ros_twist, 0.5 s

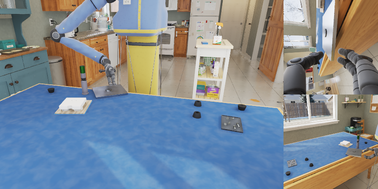R 414 -95 33, 76 55 -34, -28 -19 -94, 43, tips 0 -34 176, 15 32 178, -15 32 178. Base. Camera 1787 512 522, -89 -25 -38, -26 96 0

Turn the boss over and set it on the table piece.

twist: {linear: {x: 0.054, y: 0.049, z: -0.027}, angular: {x: 0.00, y: 0.00, z: 0.00}}
gripper: {position: 0.022}
thumb: {thumb_x: 0.000, thumb_y: 0.006, thumb_z: 0.001}
index: {index_x: 0.000, index_y: -0.006, index_z: -0.001}
middle: {middle_x: 0.000, middle_y: -0.004, middle_z: -0.001}
cmd_vel: {linear: {x: 0.000, y: 0.000}, angular: {z: 0.000}}
